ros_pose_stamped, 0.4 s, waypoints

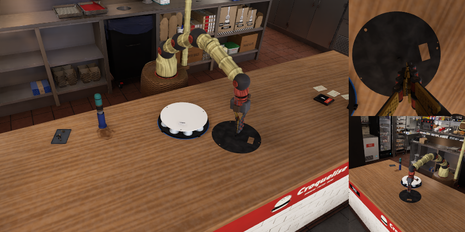R 871 39 71, 14 6 -99, 90 42 15, 0. Base. Camera 1684 -795 988, -70 37 -61, 45 89 3
pose: {position: {x: 0.8712, y: 0.0386, z: 0.0706}, orientation: {x: 0.535, y: 0.841, z: 0.061, w: 0.042}}
gripper: {position: 0.0000}
base: {forward: 0.0000, left: 0.0000, turn_left: 0.000}

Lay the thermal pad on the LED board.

pose: {position: {x: 0.8579, y: 0.0378, z: 0.0559}, orientation: {x: 0.327, y: 0.945, z: 0.008, w: 0.004}}
gripper: {position: 0.0260}
base: {forward: 0.0001, left: 0.0007, turn_left: 0.000}
